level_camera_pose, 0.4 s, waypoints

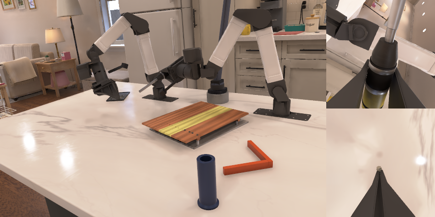R -234 333 1189, 29 79 -54, -23 -50 -84, 2. L -22 255 1219, -48 4 88, -35 -93 -15, 32. Camera 411, -3 32 95, 100 10 0
R441583547529579446477450416002 L495564555452504588465407485032

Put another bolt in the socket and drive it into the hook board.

R455580537545570445493441419000 L495564555452504588465407485026
